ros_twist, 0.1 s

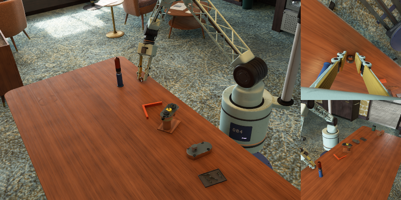R -141 -756 32, 49 -4 -87, 9 100 0, 35. Base. Camera 1588 122 1161, -74 -36 -57, -39 92 -6

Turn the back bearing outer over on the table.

twist: {linear: {x: 0.007, y: -0.003, z: 0.024}, angular: {x: 0.00, y: 0.42, z: -0.01}}
gripper: {position: 0.000}
cmd_vel: {linear: {x: 0.000, y: 0.000}, angular: {z: 0.00}}
